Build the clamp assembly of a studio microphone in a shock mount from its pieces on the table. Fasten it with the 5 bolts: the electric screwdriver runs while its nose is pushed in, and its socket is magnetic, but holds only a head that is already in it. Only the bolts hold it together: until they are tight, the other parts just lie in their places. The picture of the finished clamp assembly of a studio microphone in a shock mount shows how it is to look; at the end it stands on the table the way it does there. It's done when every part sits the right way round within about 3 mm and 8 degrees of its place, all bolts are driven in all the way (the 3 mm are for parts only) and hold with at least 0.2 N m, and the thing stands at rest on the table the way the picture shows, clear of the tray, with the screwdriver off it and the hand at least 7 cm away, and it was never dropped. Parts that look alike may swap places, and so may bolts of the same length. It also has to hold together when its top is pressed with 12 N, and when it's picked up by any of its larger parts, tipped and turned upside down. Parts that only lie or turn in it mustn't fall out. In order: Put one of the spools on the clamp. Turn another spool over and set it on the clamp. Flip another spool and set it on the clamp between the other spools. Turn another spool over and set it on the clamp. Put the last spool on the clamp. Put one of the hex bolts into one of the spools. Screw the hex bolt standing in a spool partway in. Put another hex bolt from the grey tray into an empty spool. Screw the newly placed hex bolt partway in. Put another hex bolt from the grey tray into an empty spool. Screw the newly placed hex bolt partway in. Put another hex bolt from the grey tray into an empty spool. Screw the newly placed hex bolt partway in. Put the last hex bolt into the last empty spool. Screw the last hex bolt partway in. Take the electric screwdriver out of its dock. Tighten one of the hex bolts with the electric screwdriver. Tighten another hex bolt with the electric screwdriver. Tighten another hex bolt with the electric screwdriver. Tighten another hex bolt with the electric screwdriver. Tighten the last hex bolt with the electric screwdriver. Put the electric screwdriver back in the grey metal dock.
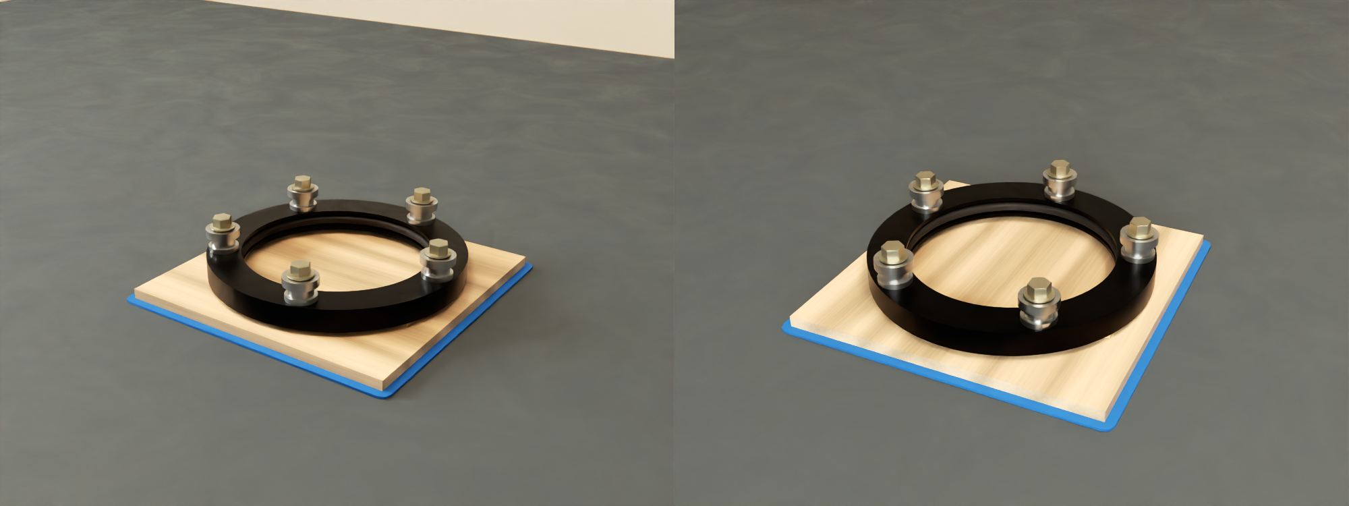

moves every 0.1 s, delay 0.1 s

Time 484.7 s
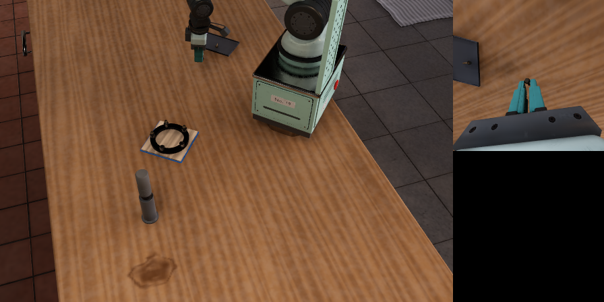C549 R474775590499600508507508401011e496638579

R493503447502472486500
R494502449503473487500
R495502449505472487500
R495502450506472488500
R495501452507472489500
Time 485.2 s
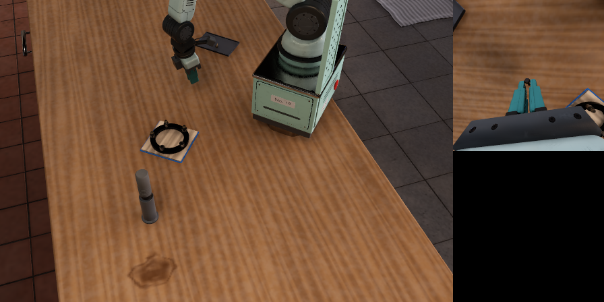C549 R471776563517597518557506418011e487644564

R495501453508472490500
R495501451510472491500e486519455
R495502452511472491500
R495503452512472493500
R496503452512472494500
